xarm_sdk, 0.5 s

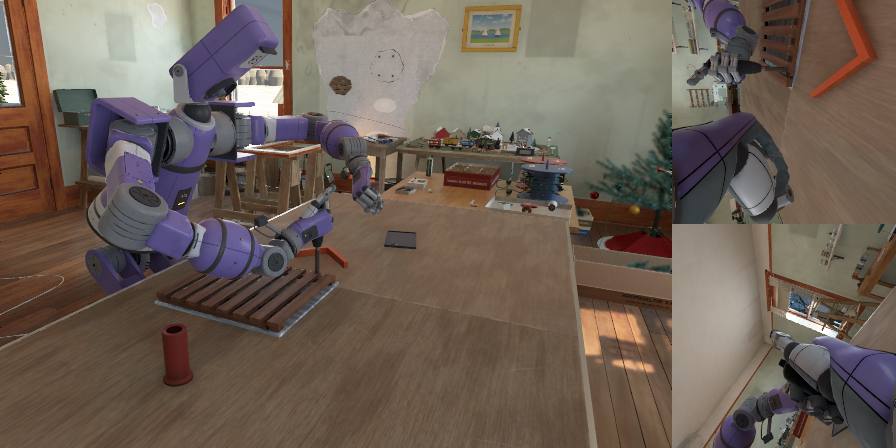R 457 20 960, -39 85 34, 92 36 15, 0, tips 67 95 79, 21 35 77, 5 29 63, -11 27 58. L 554 218 893, 74 8 -66, 3 99 15, 0, tips 17 -40 106, 19 -52 108, 7 -45 63, -10 -43 56. Base. Camera 970 -969 1237, -40 87 -29, 90 43 2
right.set_servo_cartesian([456.6, 19.5, 960.0, 24.2, -67.9, -91.3])
right.set_gripper_position(0)
right.move_thumb(66.9, 94.7, 79.4)
right.move_index(21.0, 34.6, 76.7)
right.move_middle(5.2, 28.8, 62.7)
right.move_ring(-10.8, 26.8, 57.8)
left.set_servo_cartesian([554.5, 218.3, 892.8, 167.3, 47.2, 168.9])
left.set_gripper_position(0)
left.move_thumb(17.1, -40.1, 106.4)
left.move_index(19.0, -52.0, 108.3)
left.move_middle(6.8, -44.6, 62.7)
left.move_ring(-9.8, -42.7, 55.6)
base.move(0.0, 0.0, 0.0)

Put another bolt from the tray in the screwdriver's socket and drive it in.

right.set_servo_cartesian([457.2, 18.5, 955.3, 22.1, -67.5, -89.5])
right.move_thumb(63.7, 96.0, 79.3)
right.move_index(21.1, 34.3, 73.2)
right.move_middle(4.8, 30.0, 60.1)
right.move_ring(-11.2, 28.0, 55.9)
left.set_servo_cartesian([549.7, 203.9, 898.4, 152.8, 52.5, 143.6])
left.move_thumb(20.6, -56.3, 95.9)
left.move_index(22.5, -37.3, 97.9)
left.move_middle(6.8, -44.6, 62.6)
left.move_ring(-9.8, -42.4, 55.9)
base.move(-0.2, 0.0, 0.0)
